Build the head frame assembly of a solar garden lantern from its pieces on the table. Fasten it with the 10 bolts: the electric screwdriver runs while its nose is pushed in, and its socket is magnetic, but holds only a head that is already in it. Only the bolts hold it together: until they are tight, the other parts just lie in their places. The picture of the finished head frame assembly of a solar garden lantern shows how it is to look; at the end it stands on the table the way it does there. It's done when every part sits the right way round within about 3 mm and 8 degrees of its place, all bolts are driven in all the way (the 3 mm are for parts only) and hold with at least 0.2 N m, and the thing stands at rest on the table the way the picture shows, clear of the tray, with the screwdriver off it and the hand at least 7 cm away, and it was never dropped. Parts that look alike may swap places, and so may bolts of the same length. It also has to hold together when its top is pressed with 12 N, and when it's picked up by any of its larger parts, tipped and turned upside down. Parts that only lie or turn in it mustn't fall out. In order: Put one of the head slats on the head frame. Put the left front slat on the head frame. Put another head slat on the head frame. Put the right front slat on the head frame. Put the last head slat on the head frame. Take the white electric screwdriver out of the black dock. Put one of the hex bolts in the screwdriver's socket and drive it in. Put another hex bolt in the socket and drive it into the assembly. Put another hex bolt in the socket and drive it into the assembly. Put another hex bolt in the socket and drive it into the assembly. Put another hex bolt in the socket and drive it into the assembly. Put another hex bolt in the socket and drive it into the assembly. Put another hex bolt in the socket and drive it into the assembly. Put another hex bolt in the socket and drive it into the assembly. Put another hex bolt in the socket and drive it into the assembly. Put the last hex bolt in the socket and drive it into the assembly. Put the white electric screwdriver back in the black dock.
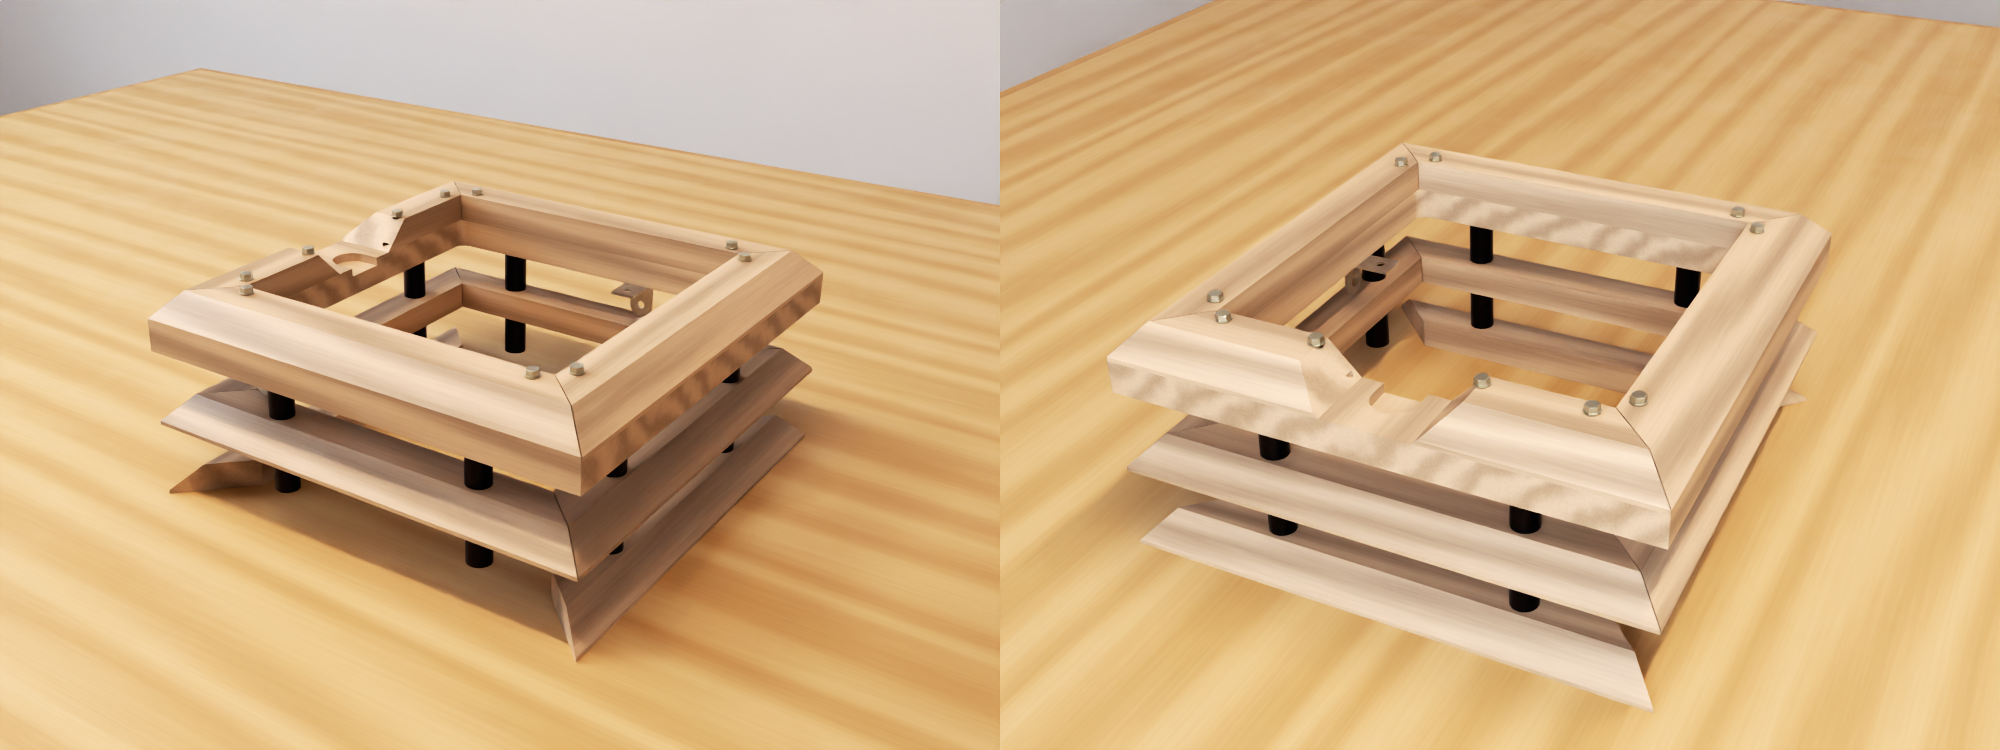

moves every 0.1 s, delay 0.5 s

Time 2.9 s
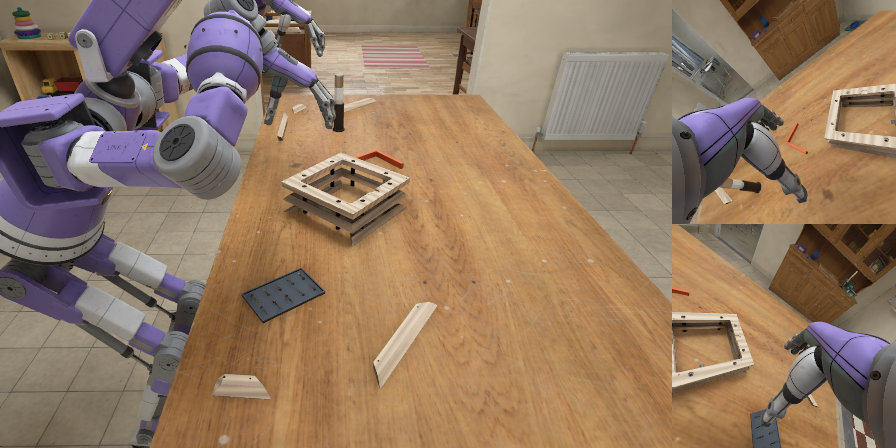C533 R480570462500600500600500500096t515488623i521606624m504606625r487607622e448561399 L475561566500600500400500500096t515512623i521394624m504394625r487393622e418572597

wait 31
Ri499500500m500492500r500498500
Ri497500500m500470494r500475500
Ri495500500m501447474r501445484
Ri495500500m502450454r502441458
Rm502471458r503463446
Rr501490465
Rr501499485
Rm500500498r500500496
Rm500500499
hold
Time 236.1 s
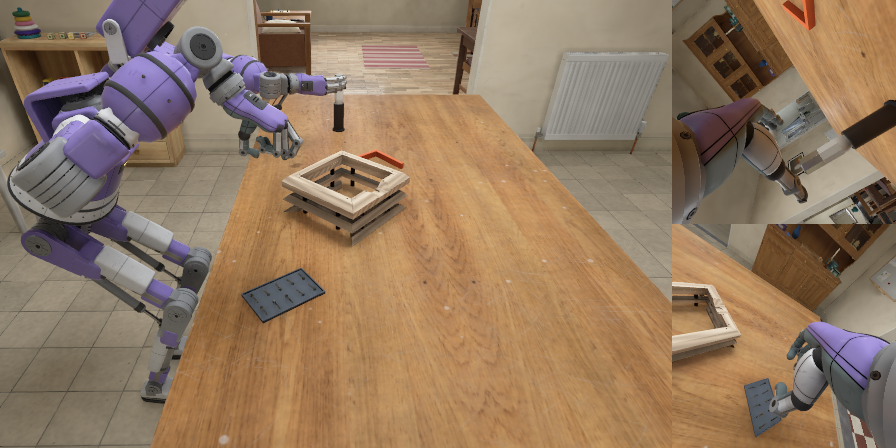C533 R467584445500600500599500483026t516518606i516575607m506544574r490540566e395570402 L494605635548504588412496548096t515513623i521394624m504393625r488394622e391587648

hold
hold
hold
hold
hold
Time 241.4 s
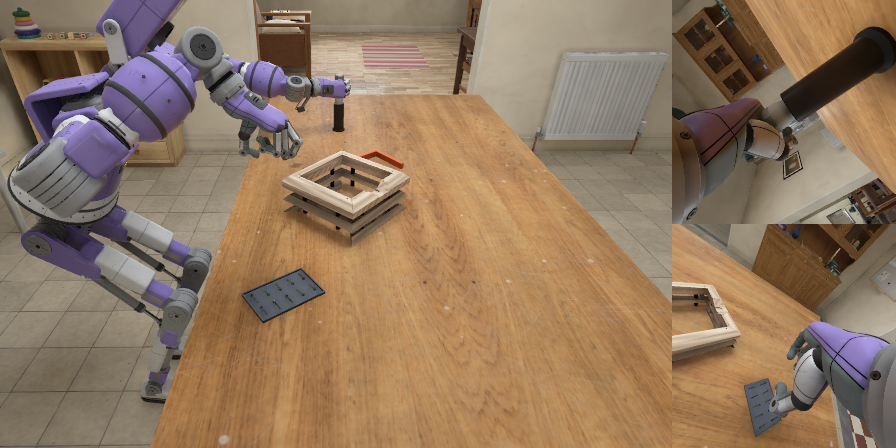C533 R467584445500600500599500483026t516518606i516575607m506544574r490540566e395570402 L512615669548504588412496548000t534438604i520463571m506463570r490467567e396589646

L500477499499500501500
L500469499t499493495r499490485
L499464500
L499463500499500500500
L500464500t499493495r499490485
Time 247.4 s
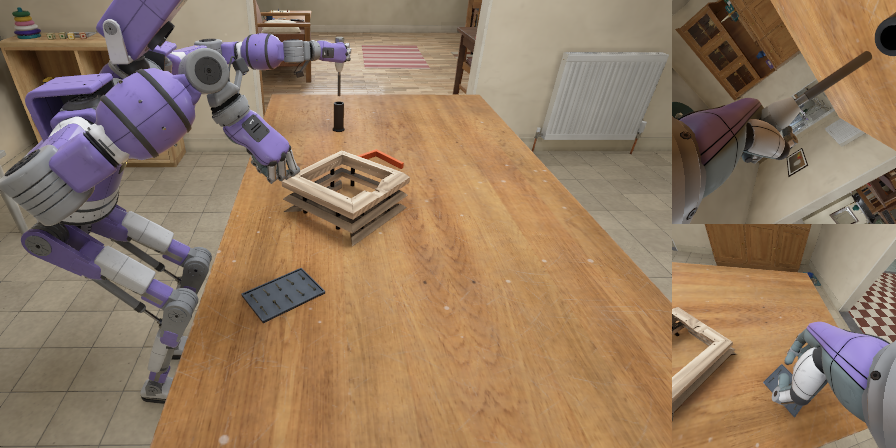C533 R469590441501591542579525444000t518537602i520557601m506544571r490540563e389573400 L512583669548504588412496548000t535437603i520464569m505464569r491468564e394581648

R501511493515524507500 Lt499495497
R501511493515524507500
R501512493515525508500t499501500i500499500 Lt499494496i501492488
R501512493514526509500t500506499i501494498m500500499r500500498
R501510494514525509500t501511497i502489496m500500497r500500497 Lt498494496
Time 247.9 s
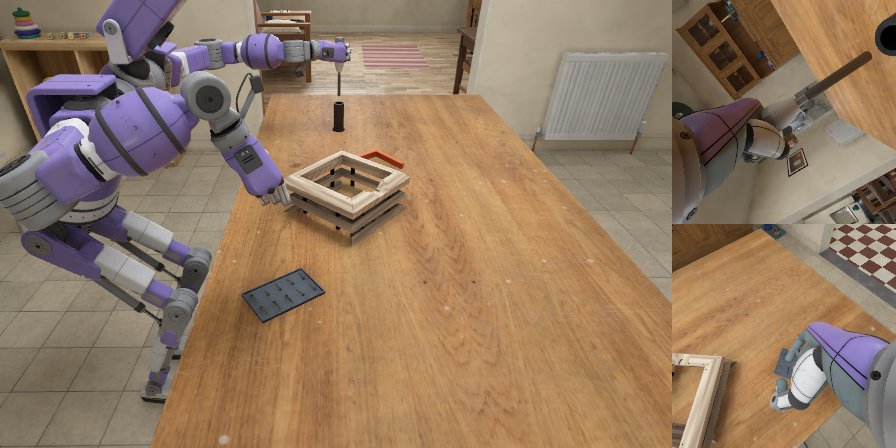C533 R470596437518572566541556428017t517524606i517569608m506543574r490540566e384574399 L512583669548504588412496548000t535437603i519464569m505464569r491468564e394581648

R500510494514525508500t501514495i502487494r500500497
R500510494513525508500t501510497i501492497m500500497r500500497 Lt498493496
R501510494512525509500t500494503i499507504m500500502r500500503
R501509494512525510500
R501510495512525510500t499491503r500500503 Li501492489
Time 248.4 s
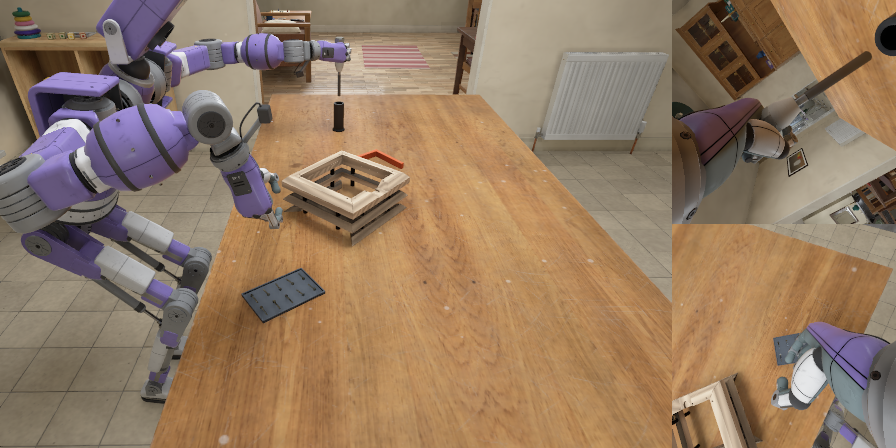C533 R472601433541558571499578437005t518532604i518561605m506543572r490540564e382575399 L512583669548504588412496548000t535436602i520464569m505464569r491468565e394581648

R500510496512526510500t500498501i500501501m500500502
R500510496512526510500 Lt498493495
R501510495511526510500t500501500
R502509495511526511500 Lt498492495
R502508496511525511500t500501499i500499499
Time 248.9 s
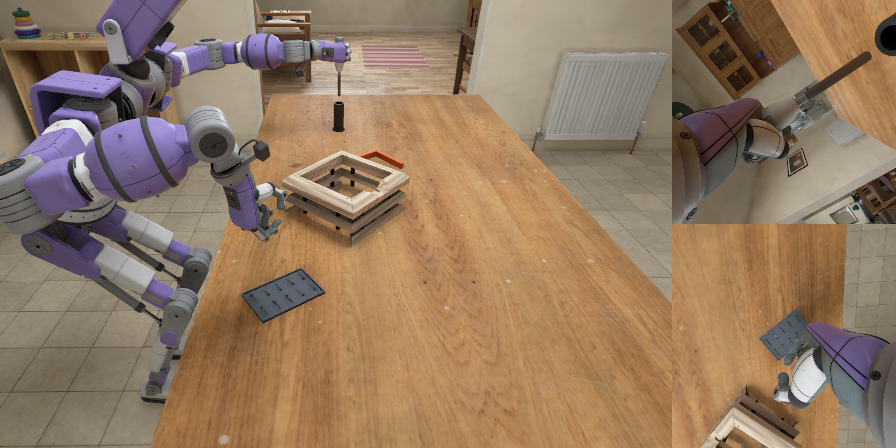C533 R473606430561551560465586462010t518530606i518565608m506543573r490540566e381575399 L512583669548504588412496548000t535436603i520464569m505464569r491468565e394581648

R501508496511525511500t500506497i500494497m500500498r500500498
R501508496510525511500t501512495i502488494m500500497r500500497
R502509496510526512500t502516493i503485493m500500497r500500497 Lm501491488
R504509496510526512500m500500497r500500497 Li502492488
R504509496510526512500t501508497i501494498m500500497r500500497
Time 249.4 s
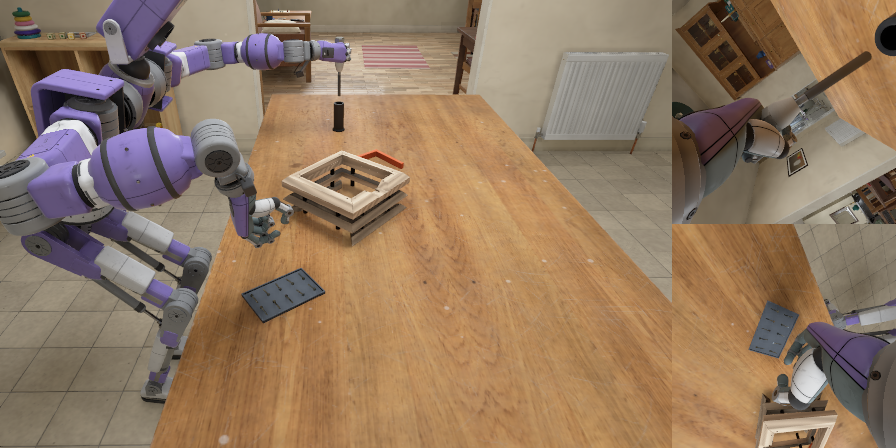C533 R474611427575554538441580504009t518530606i518564608m506543574r490540566e382576399 L512583669548504588412496548000t535435602i520464569m505464569r491468565e394581648

R504508496510526511500t499493503i498507505m500500504r500500504e506498501 Lt498492495
R503509496510526512500t499492504 Lt499496497
R504509496509525512500r500500504 Lt499498499
R504510495509526513500 Lt499499499
R505507495509526512500
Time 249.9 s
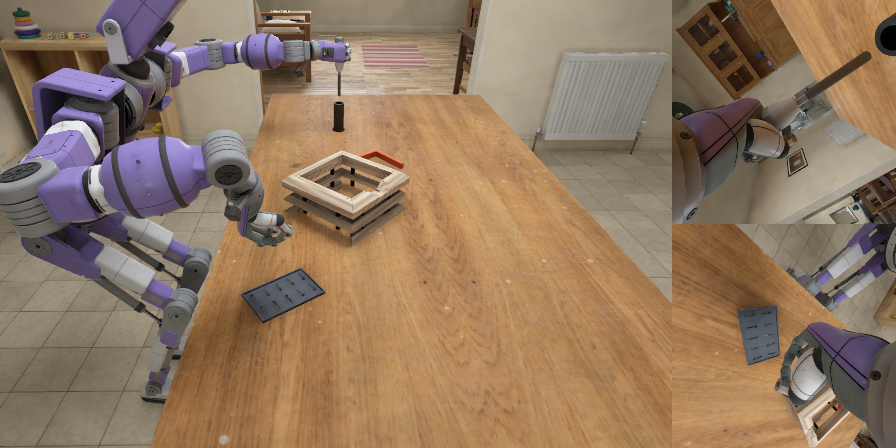C533 R475616424575565513438562547000t519542602i521553603m506543570r490540562e385577399 L512583669548504588412496548000t535435602i520464569m506464569r491468565e394581648

R505507495509526512500 Lt499498499
R505508495509525512500 Lm500490488
R505508495509525512500e509499502 Li501492489
R504508494509525512500
R504507493509526513500
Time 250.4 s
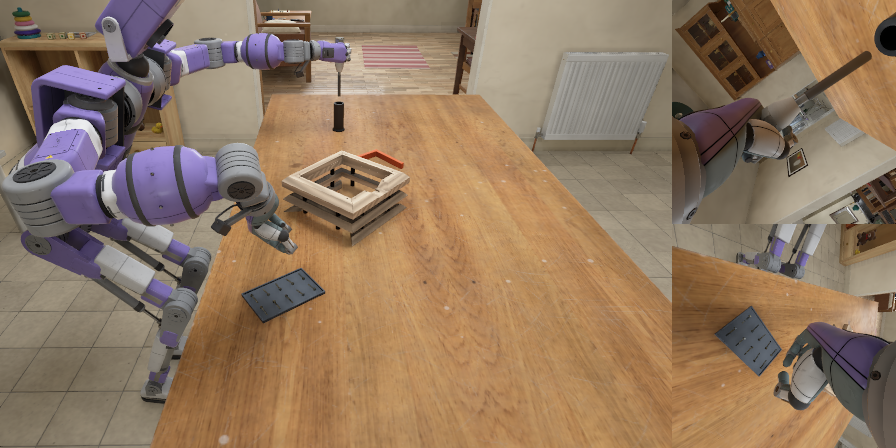C533 R477621421560580493459538582003t518534606i519560608m506543575r490540566e390578400 L512584669548504588412496548000t535437603i520464569m506464569r491468564e394580647

R504509493509526513500 Lt499497498
R505509494509525513500 Lt499496498
R505508494509525512500
R505509493509526512500 Lt498495498
R504509493509526513500 Lt498495497
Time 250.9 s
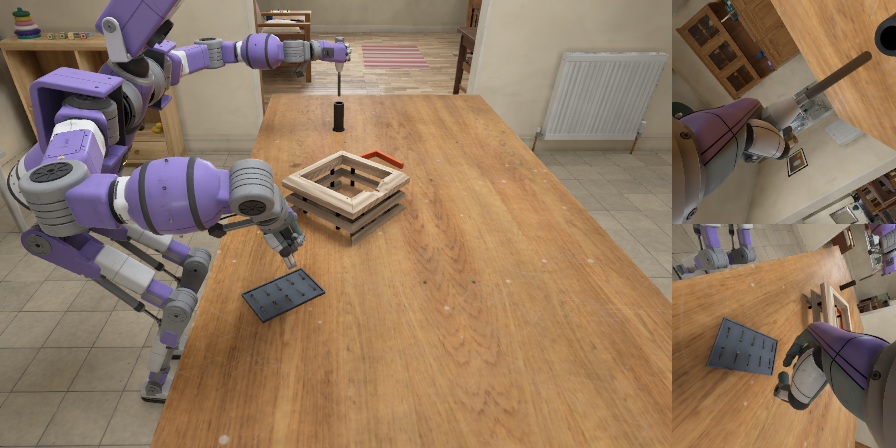C533 R479627417531594485500515599003t518534606i519560608m506543575r490540566e394579402 L512583669548504588412496548000t535437603i520464569m506464569r491468564e394580647

R504509493509525513500 Li500492489
R504509492509525512500 Lt498494497
R505510492509525512500 Lt498494497
R504509492509524512500
R503509492508521510500e505500502 Lt498494496
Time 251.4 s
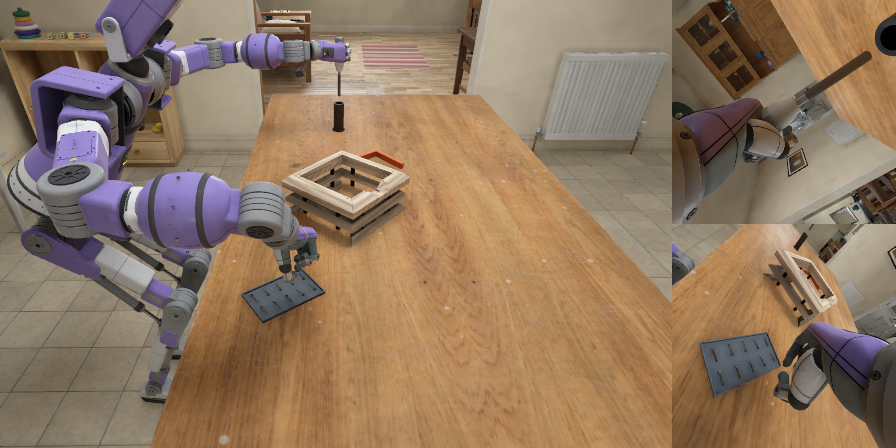C533 R480632414503600494544504590003t518534606i519560608m506543575r490540566e399580403 L512583669548504588412496548000t535437603i520464569m506464569r491468564e394580647

R503507494506516507500 Li501492489
R502504496504512505500 Lt498493495
R501503498502507504500 Lm500490489
hold
hold
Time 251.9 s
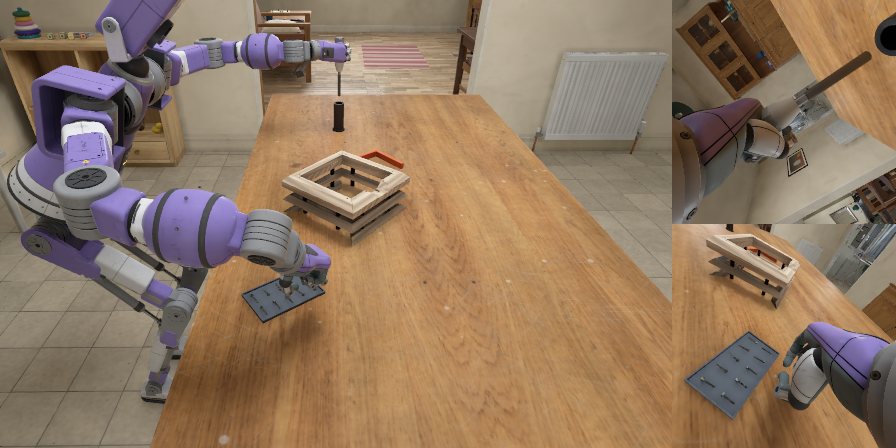C533 R481636411484598512575503567003t518534606i519560608m506543575r490540566e402582405 L512583669548504588412496548000t535436603i519464569m506464569r491468564e394580647

Lt498493496i502492489
hold
Lt498493495
Lt499495497
Lt500498499
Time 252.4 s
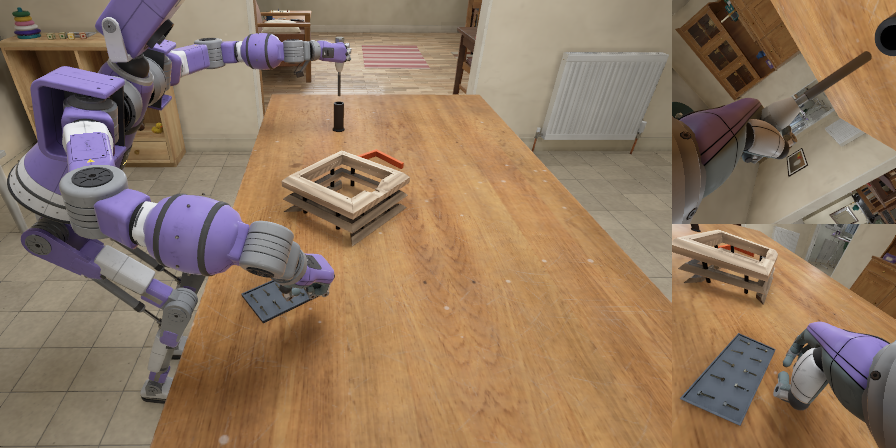C533 R482637410481596518582505557003t518534606i519560608m506543575r490540566e404582405 L512583669548504588412496548000t535436602i520464569m505464569r491468565e394580647

Lt500499500
Lt499498499
hold
Lt498496498
hold
Lt498495497
Li501492489
hold
Lt498494496m500491488
hold
Lt498494496
hold
Lt498494496
hold
Lt498493496
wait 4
Li501492489
Lt498493496r498489486
hold
Lt497492496
hold
Lr499489486
Lt498492494
hold
hold
Lt498492494
hold
R499499500
R498496500501501498500 Lt498492495r500489485
R496492499502502497500
R491485499504504493500 Lm500490489
R486478499507507489500
R480470498511510486500
R476465499513513484500
R475463500515515483500e439488492 Lt499491494
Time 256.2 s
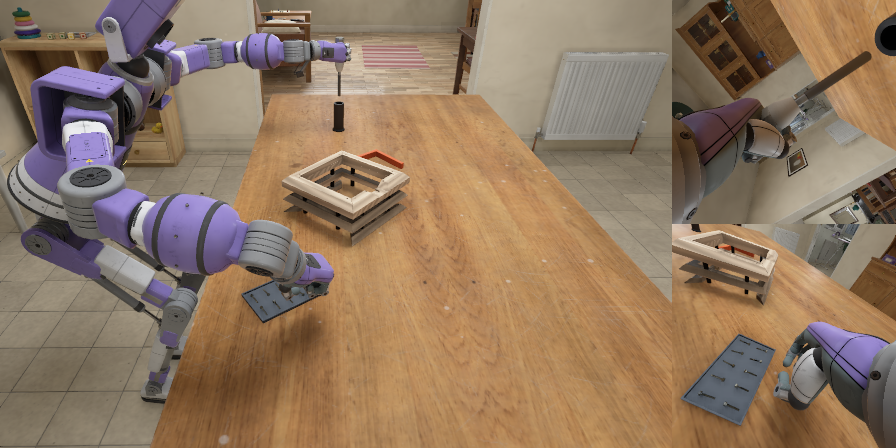C533 R481636410483597520583503556003t518534606i519560608m506543575r490540566e401582404 L512583669548504588412496548000t534435602i520464569m505464569r491468565e394580647

R475464500517517484500 Le500501500
R475466501518518486500e442491502
R476469501518519488500 Lr499489485
R478475502519521490500 Li502492489
R480478502518522492500
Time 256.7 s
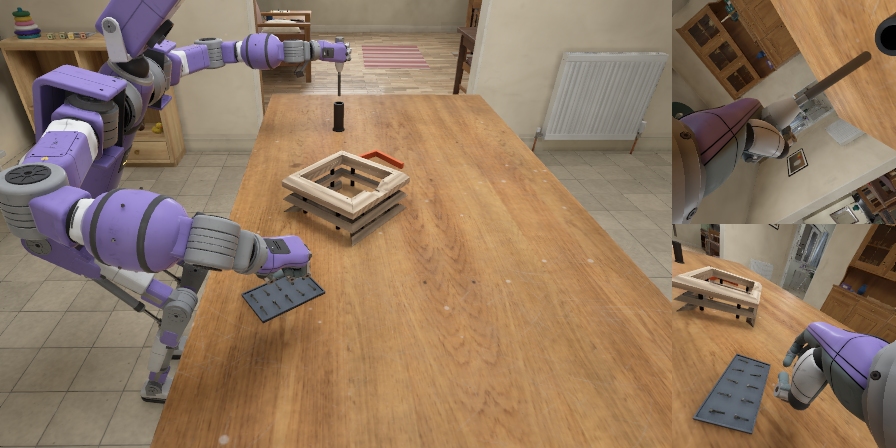C533 R473622411510593535588476540003t518534606i519560608m506543575r490540566e374576398 L512583669548504588412496548000t534435602i520463569m505464569r491468565e394581648

R481483502518522495500
R482488502519522497500 Lt497492495
R485494502518523500500
R489498502517524502500 Lm501491488
R493503500516524505500 Lr498490485
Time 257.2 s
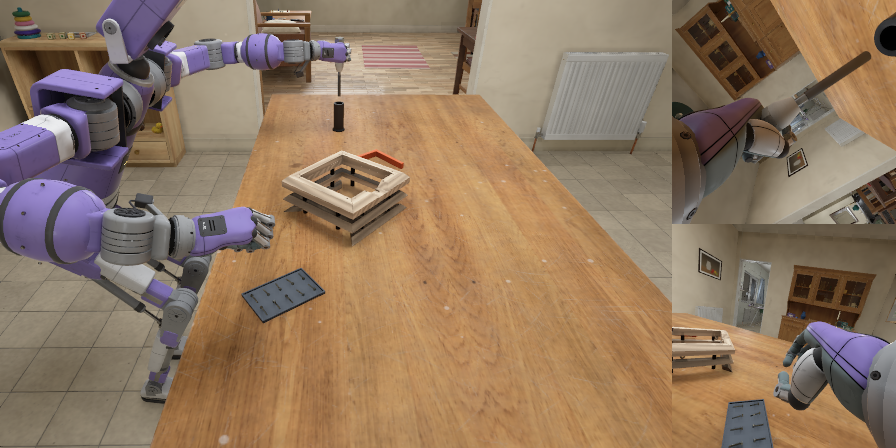C533 R462604412546573551586449496003t518534606i519560608m506543575r490540566e346573402 L512583669548504588412496548000t535435602i520463569m505464569r491468565e394581648

R497508497515523507500
R502513493514523509500e508481498 Li501492488
R506518490512523511500 Lt497492494
R511522490510523514500
R513526492509523516500 Lt498492494
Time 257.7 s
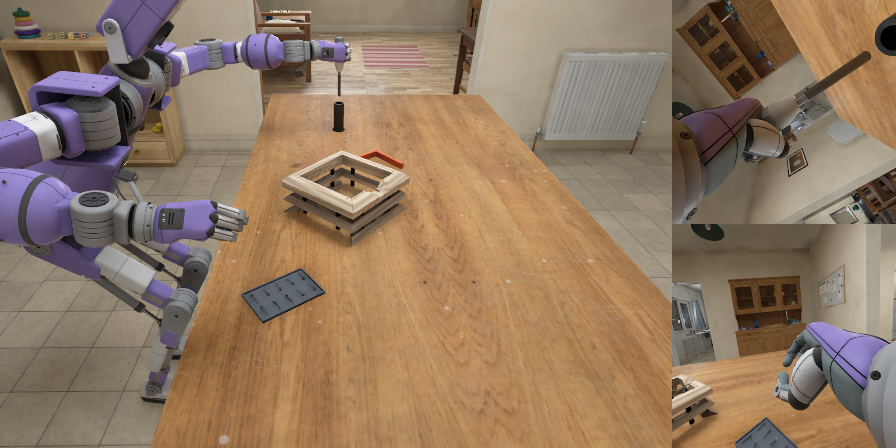C533 R455599413569556546572457445003t518534606i519560608m506543575r490540566e332572409 L512583670548504588412496548000t535435602i520463569m506464569r491468565e394581648

R512530498508522517500
R508532506506520518500 Lm500490488r499489485
R503535513505519520500
R499535517503518521500
R497537519501517522500
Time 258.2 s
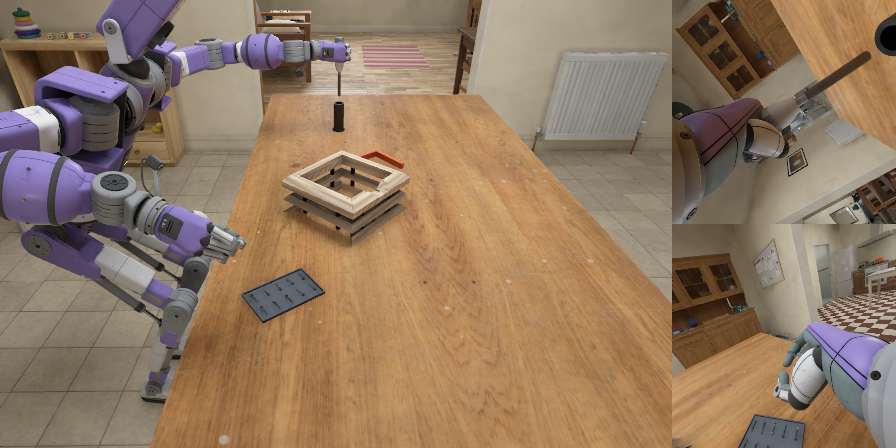C533 R458608408574561528546486412003t518534606i519560608m506543575r490540566e343563405 L512583669548504588412496548000t534434601i520463569m506464569r490468564e394581648

R498538518500515522500
R501536514499513521500
R503532510499510519500 Lt499492495
R504524505499507514500
R503516502499505509500
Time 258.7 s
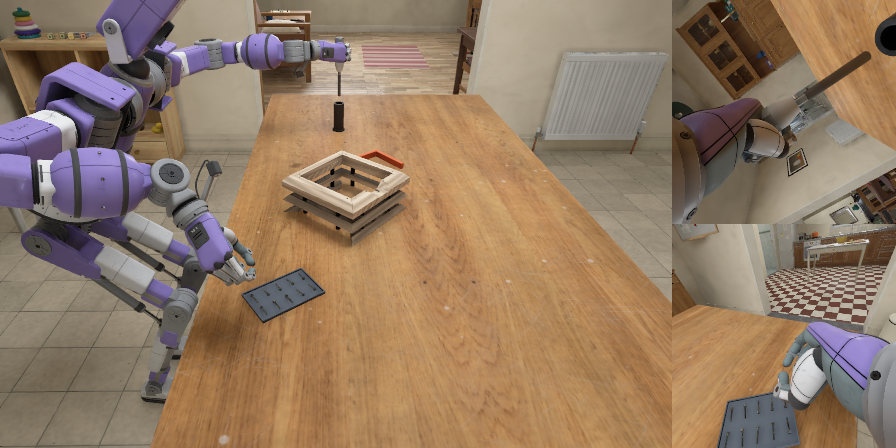C533 R459629414553584510509507401003t518534606i519560608m506543575r490540566e368572398 L512583669548504588412496548000t535434601i520463569m506464569r491468565e394581648

R502508501 Lt498492495i502492488r500489485
hold
hold
hold
hold
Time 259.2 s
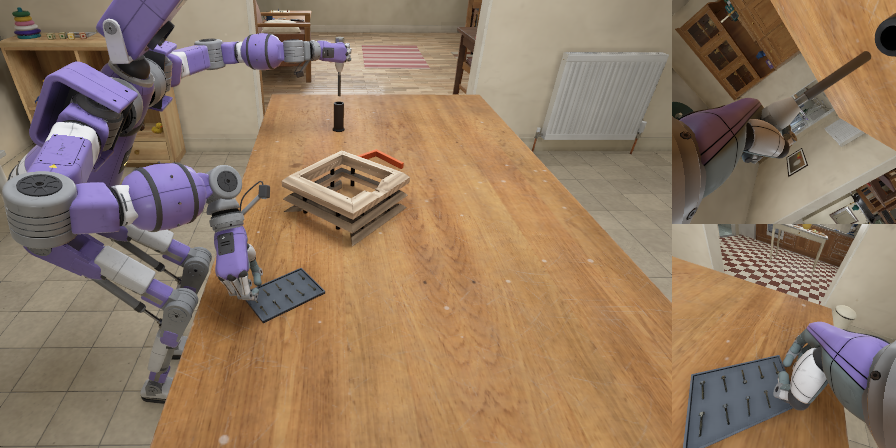C533 R459645418528596503490506401003t518534606i519560608m506543575r490540566e388584400 L512583669548504588412496548000t535435602i520463569m506464569r491468564e394581648

hold
Lm499490489r499489485
hold
hold
Lt498493495
hold
Lm500490488r498490485
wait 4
Li501492488m501490488
hold
Lr499489485
Lt499493496
hold
hold
Lr499489485
hold
hold
hold
Lt498492495
Lm500490488
hold
hold
hold
Lt498492494
R502501499
R507503499500501501500
R513506499500502501500 Lt498493495
R518508499500502500500
R516509499500502499500
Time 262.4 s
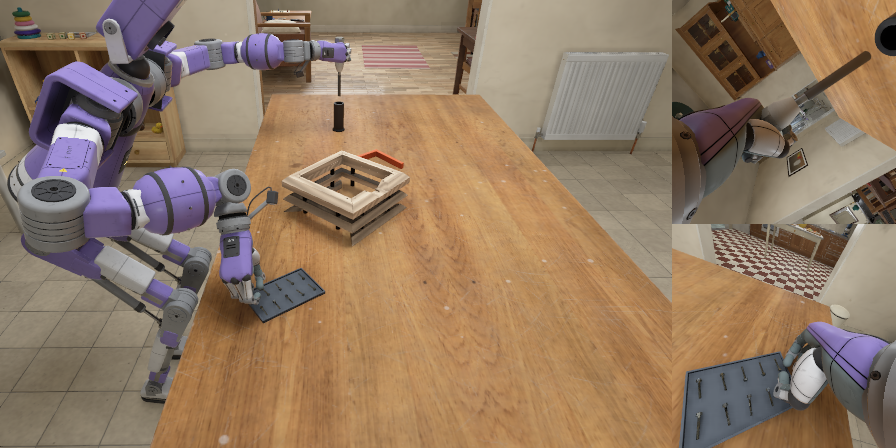C533 R460645418527596503490506401003t518534606i519560608m506543575r490540566e389585401 L512583669548504588412496548000t536435602i520463569m506464569r491468564e394581648

R510510499 Lr500489485
R504509499499501500500
R501508500
R500506500500500500500
Lt498493496m499490488
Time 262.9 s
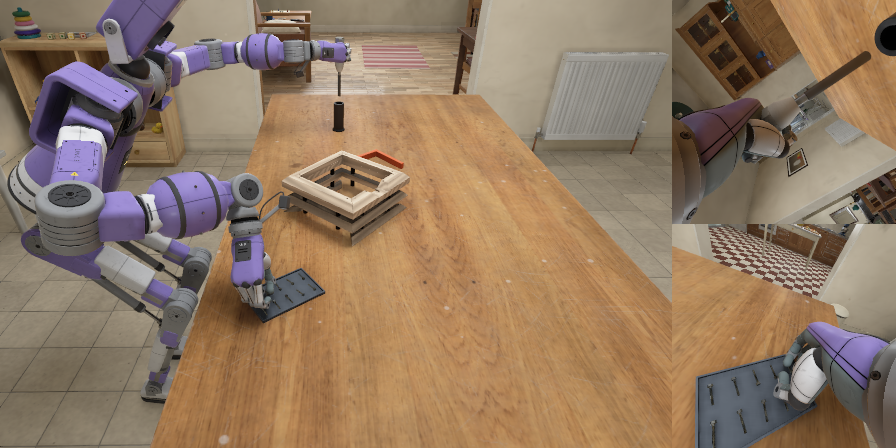C533 R466648418527596502487506401003t518534606i519560608m506543575r490540566e394589403 L512583669548504588412496548000t535434601i520463569m506464569r491468564e394581648

R500501500 Lr499489485
Ri499500500
hold
R500501500
Lm500490488
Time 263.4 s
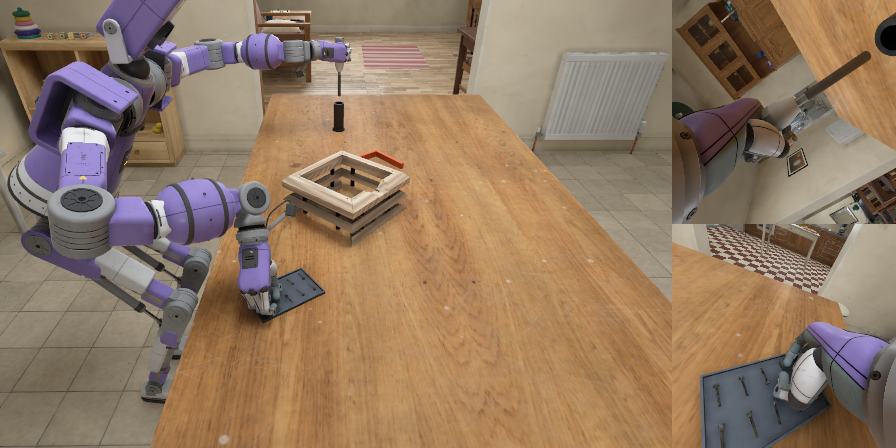C533 R467652417526596501486505401003t518534606i519560608m506543575r490540566e396591403 L512583669548504588412496548000t535434601i520463569m505464569r491468565e394581648

hold
Ri500501501 Lt499493496
hold
Lm501490488r498490485
hold
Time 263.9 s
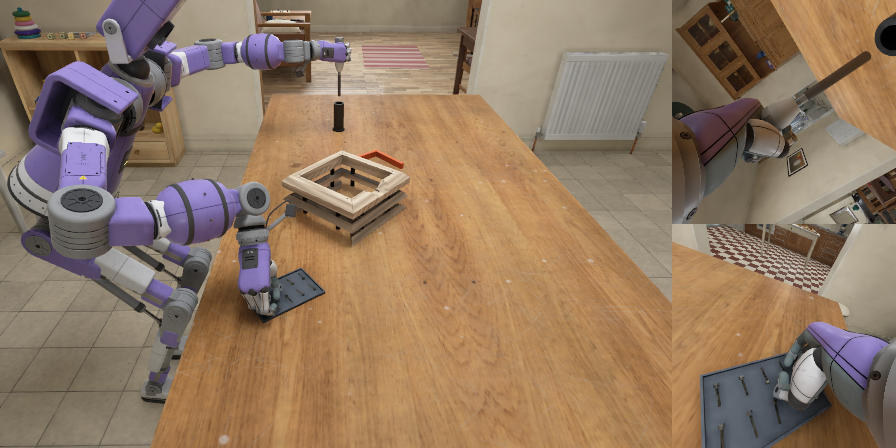C533 R467652417527596501486505401003t518534606i518560607m506543575r490540566e396591403 L512583669548504588412496548000t535435602i520463569m505464569r491468565e394581648

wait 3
Ri499501501 Lt498493495
hold
Lr499489485
R500502500t500502500i500498501
Rt500505500i501495500e501497500
hold
Ri501495500 Lm500490489
R500501500i500496500 Lt498493496
Rt499501500i500496500
Rt499503500
Rt500500499i500499500
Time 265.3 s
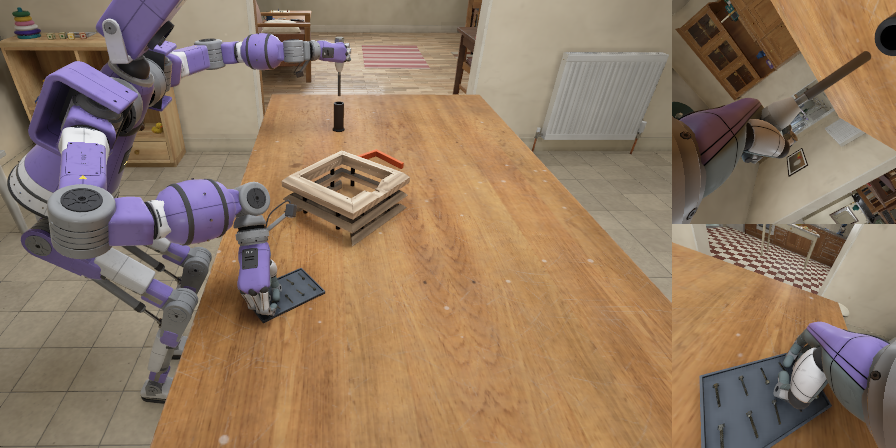C533 R467652417527596501486505401000t518537607i519557608m506543575r490540566e396590403 L512583669548504588412496548000t536435602i520464569m506464569r491468564e394581648

R500501500t500502498i500498498m500500498r500500498 Lr500489485
R502501501m500500497r500500497
R504501503t500503499i500497499m500500497r500500497
R504501503m500500497r500500497
Rm500500497r500500497
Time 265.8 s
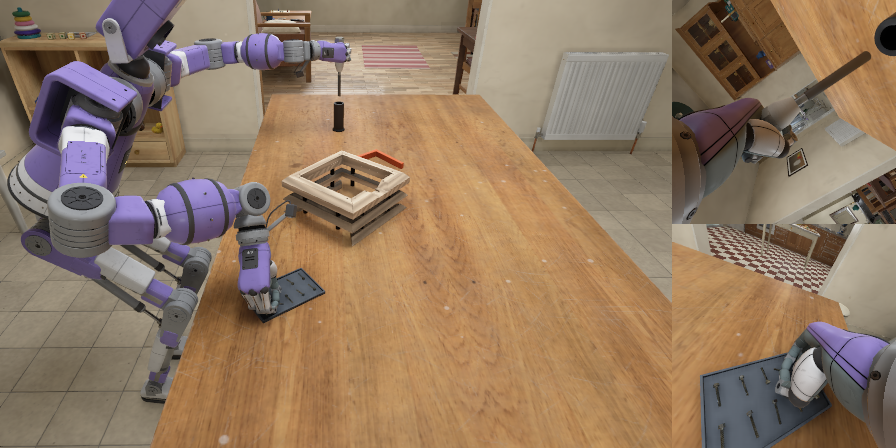C533 R467652417527596501486505401000t518539607i519552608m506543575r490540566e396590403 L512583670548504588412496548000t536435602i520463569m506464569r491468564e394581648

R500500500m500500497 Lr499489485
R500498500m500500497r500501498
R500494500 Lm499490488
R500490500i501497498m500501498r500501499
R500492500
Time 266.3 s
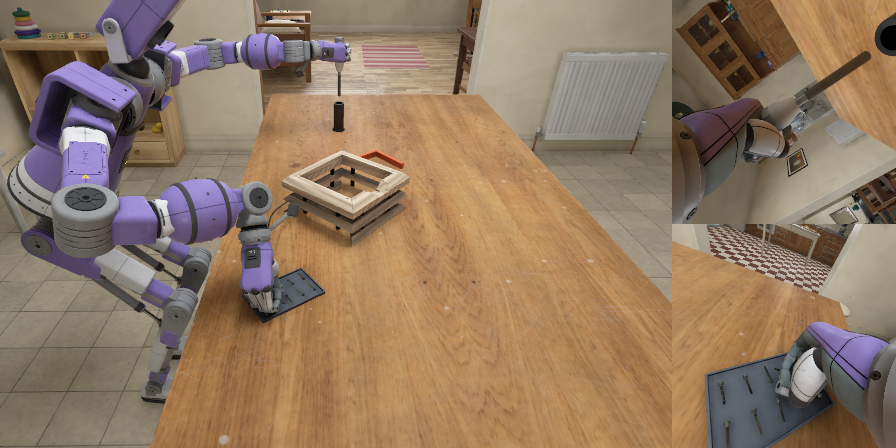C533 R469652418527596501486505401000t518539606i519552608m507543571r490540562e397590404 L512583670548504588412496548000t536435602i520463569m506464569r491468564e394581648

hold
hold
Lm500490488
Lr498489485
hold
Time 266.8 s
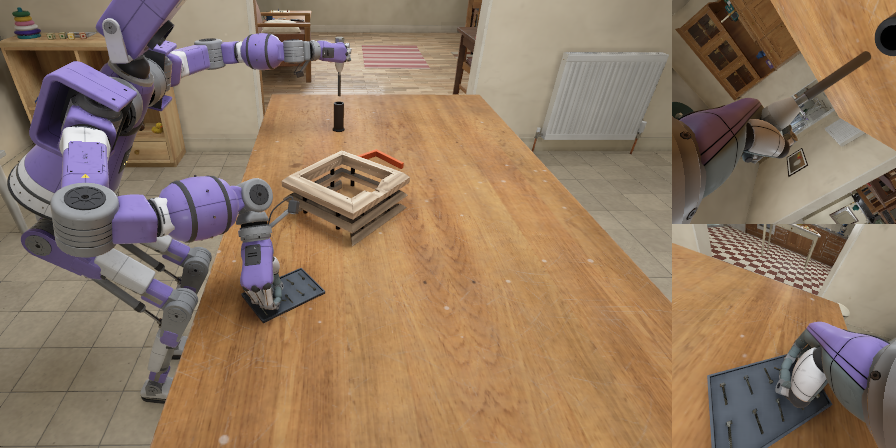C533 R469649418526596501486505401000t518539606i519552608m507544566r490542559e397590404 L512583669548504588412496548000t536435602i520463569m505464569r491468564e394581648

hold
Rt501502499 Lm501490488
Ri500498498
Rt501501499m500500501
Ri500498499r500500501
Rt500501500m500499502
Rr500500502 Lr499489485
Ri500499499m500500502
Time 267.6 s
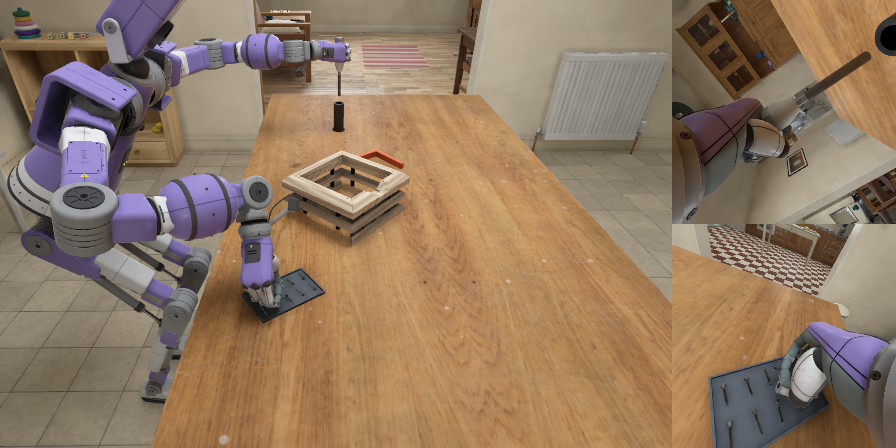C533 R469649418526596501486505401000t518539606i520552608m507544566r490542559e397590404 L512583669548504588412496548000t536435602i520464569m505464569r490468564e394581648

hold
Rr500499501
Li502493487
hold
hold
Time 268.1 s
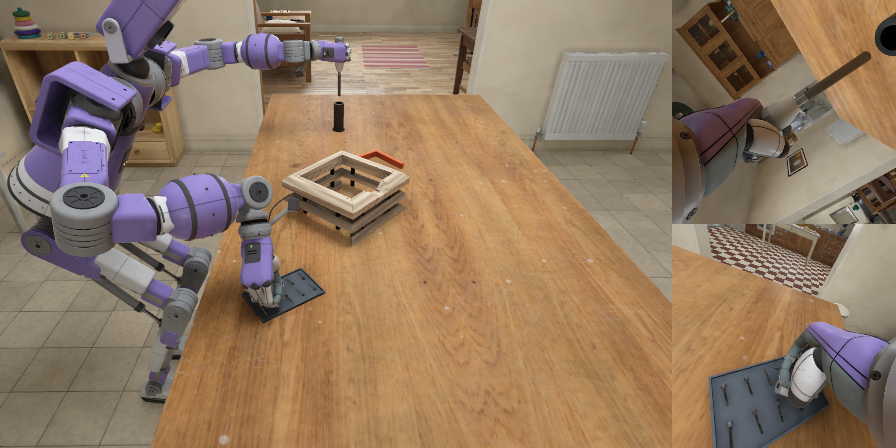C533 R469649418526596501486505401000t518539606i519552608m507543568r490542561e397590404 L512583669548504588412496548000t536435602i520463569m506464569r491468564e394581648

Lr499489486
hold
Lt498492495m500490489
hold
hold
Rm500500501 Li501492488
hold
hold
hold
Lm499490488
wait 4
Lm500490488
hold
Lr500489485
Li502492488
R500498502500498501500 L498499498499501500500m501490488
R499495505500495502500 L496497495499502500500
R500490511500490504500 L493494490499504500500
R500486518500484506500 L491491487499506500500
R500484525499479507500 L488489483499507500500r499489485
R500483529499475509500 L486488480499509499500
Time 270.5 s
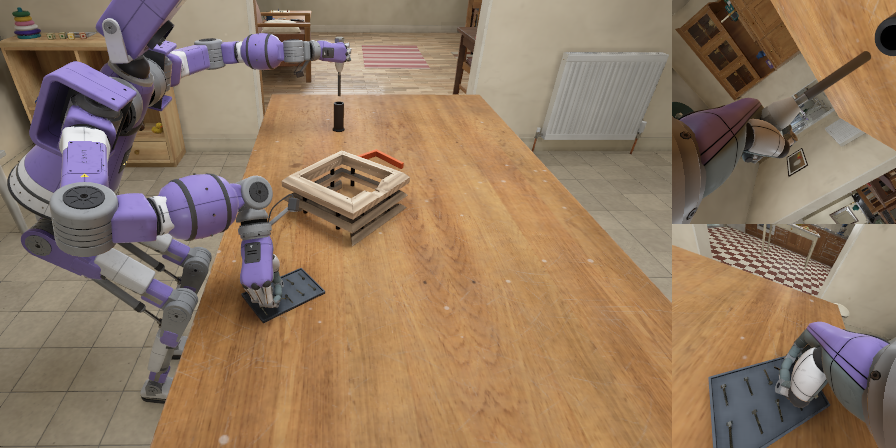C533 R469649419526597502487505401000t518539606i519552608m507544570r490541562e397590404 L512583669548504588413496548000t536435602i520464569m505464569r491468564e394580648

R500483532498472510500 L484487476499511499500
R499485533497472510500 L482487473498512500500
R499487534496472509500e515497506 L482485470498512500500r498489486
R499487535495472509500 L483484469498512499500m500490489
R499488535494472509500 L484485469499513499500
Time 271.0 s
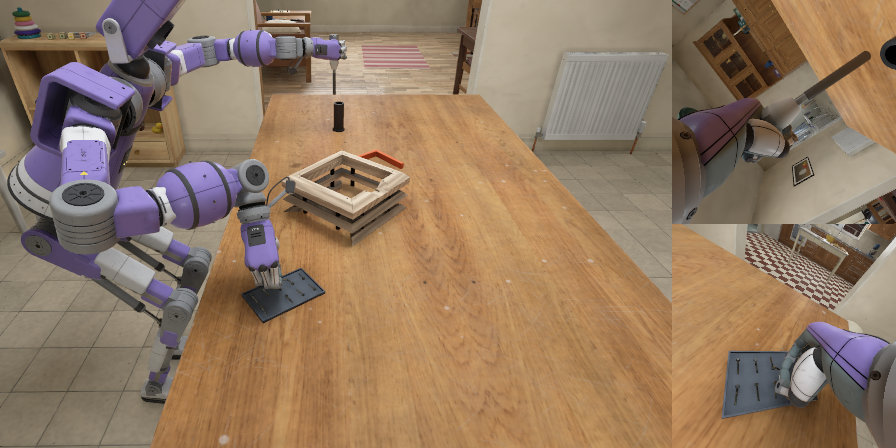C533 R468641431511599507523505403000t518539606i519552608m507544570r490541562e399588404 L506578660559504580420498560000t536435602i520464569m506464569r491468564e386578650

R500489533494472508500 L485485470499513499500
R500489534493472507500 L485485470498513499500
R500489534492472506500 L485486471498513500500i501492488
R499489534492472505500e522495514 L486488471498513500500
R499488534491472505500i500498499 L487490470498514500500
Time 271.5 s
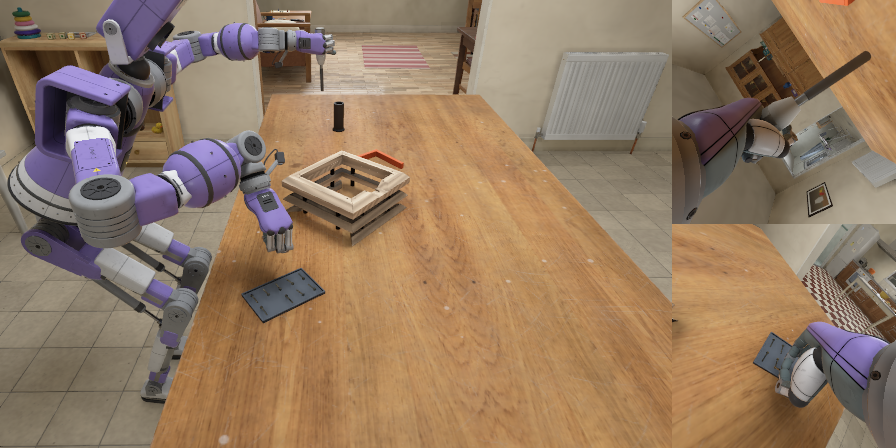C533 R468635447494600500564504423000t518539606i519552608m507544570r490541562e407588408 L498572645574505567433500574000t536435602i520464569m506464569r491468564e375575651

R498488534491473504500 L488490471498513500500m499490489
R498488534491472502500 L490488471498513500500
R498489533490472501500 L492489472499512500500
R499488534490472500500 L493489473499512500500i501492489
R500489536490472499500e519491521 L494490474498512500500r499489486
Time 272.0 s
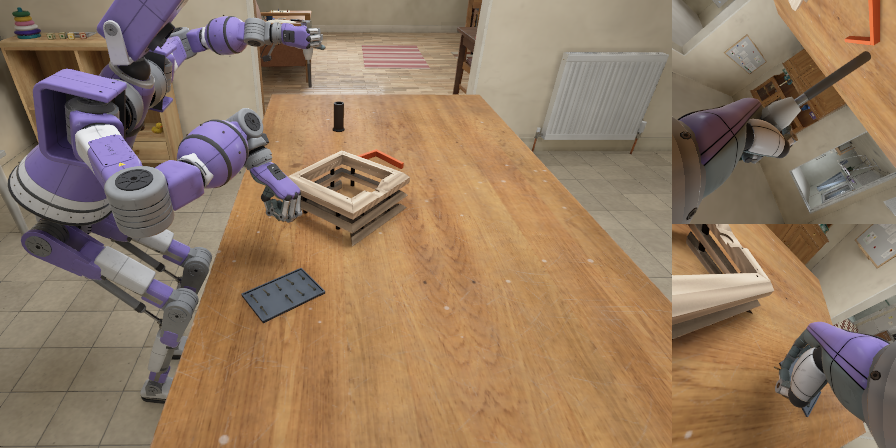C533 R467629465487597479593505465000t518539606i519552608m507544570r490541562e419586415 L490565629588505547453503588000t536435602i520464569m506464569r491468564e368573651

R502489536490473498500 L495491474498512500500e505503501
R504490536491473497500 L497491473498513500500m500490488
R505491538491472497500 L499491471498514500500
R506491538492472496500 L500491470499514500500m501490488r500489486
R506493538492472494500e510492517 L500491468499514500500
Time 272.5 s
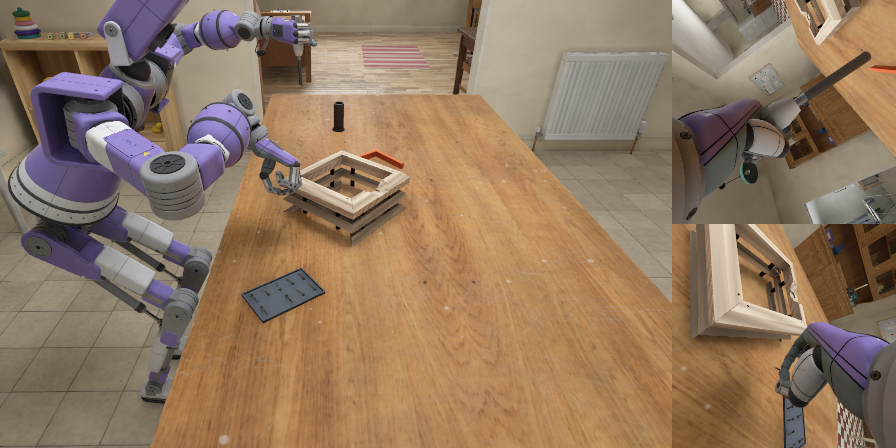C533 R468622483502591458599504515000t518539606i519552608m507544570r490541562e430583425 L486559614596505526474505596000t536435602i520463569m505464569r491468564e366570651

R505496537493472493500 L502492467498514500500i502492488
R505498538494472492500 L503493466498515501500
R503502536494473492500 L505495466498516501500
R502502534495472491500e503499506 L506494466498516500500
R499504532496471491500 L507495466498516501500
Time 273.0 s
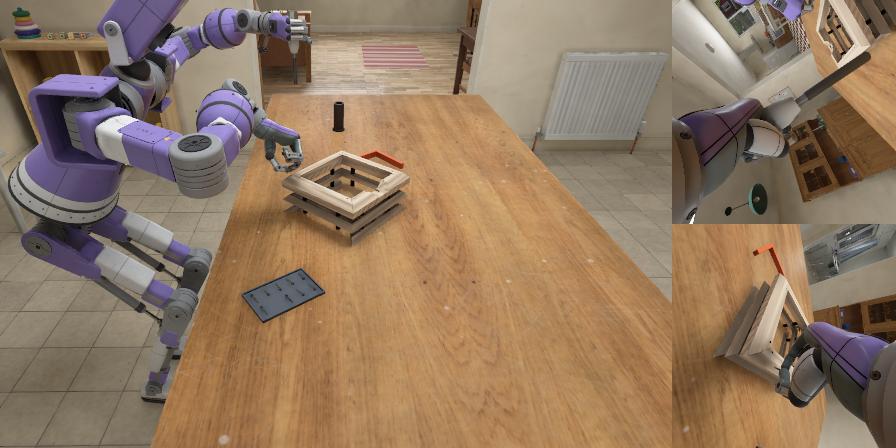C533 R472617502532581451579505561000t518539606i519552608m507544570r490541562e438580435 L485555597600505502498508600000t536434602i520463569m506464569r491468564e373573651

R496506529497472491500 L509494467498515501500e536506492
R491509526499472490500 L511495467499515501500r499489486
R487512523500471490500 L511497467499515501500t498493495
R484514520500471490500 L512499467499515501500
R483515518501472490500 L514499468499514501500
